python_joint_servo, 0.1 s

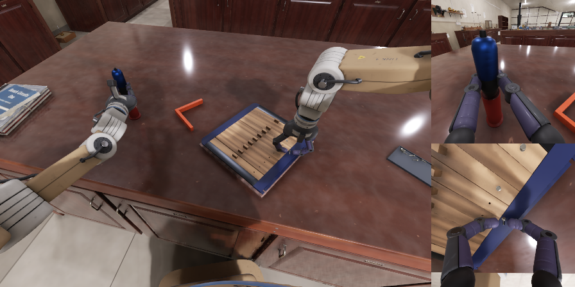R joints 98 31 -118 79 -66 9 -109, 455 -310 25, 0 0 -100, -39 -92 0, 14, tips 0 -15 130, 0 15 131. L joints 53 13 -59 49 22 -16 140, 743 213 144, 99 -6 -9, -6 -100 2, 17, tips 0 -9 150, 0 -43 157. Torso joints 440. Base. Head -8 50. Camera 104 -11 544, 63 -9 -77, -14 -99 0
right.servo_j([1.710, 0.547, -2.059, 1.377, -1.151, 0.164, -1.899])
right.gripper.move(0.014)
right.move_thumb(0.000, -0.015, 0.130)
right.move_index(0.000, 0.015, 0.131)
left.servo_j([0.921, 0.221, -1.028, 0.852, 0.382, -0.274, 2.446])
left.gripper.move(0.017)
left.move_thumb(0.000, -0.009, 0.150)
left.move_index(0.000, -0.043, 0.157)
torso.move(0.440)
base.move(0.000, 0.000, 0.000)
head.move(-0.138, 0.874)

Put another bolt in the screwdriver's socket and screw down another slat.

right.servo_j([1.709, 0.548, -2.060, 1.377, -1.150, 0.163, -1.898])
right.move_index(0.000, 0.016, 0.131)
left.gripper.move(0.002)
left.move_thumb(0.002, -0.061, 0.103)
left.move_index(-0.002, 0.026, 0.139)
head.move(-0.137, 0.874)
